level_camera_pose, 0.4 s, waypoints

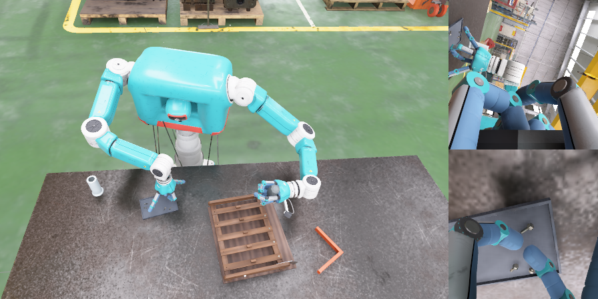R -193 1084 659, 0 100 -1, 76 0 -65, 6, tips 0 -10 111, 95 0 110, 0 10 111, -94 0 110. L 151 900 564, -98 -1 -19, 17 -40 -90, 0, tips 0 0 113, 6 0 77, 0 -11 77, -8 0 77. Base. Camera 1105, 3 76 65, 100 -4 0
R452771415500600499576500435006t500500500i500500500m500500500r500500500 L538725391402499481517460410000t500500500i500500500m500500500r500500500 B500500500

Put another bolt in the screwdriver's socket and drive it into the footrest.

R452776415500600499576500435006i502500498r498500498 L538725391402500481517460410000t501500500i515499440m503488440r487497439
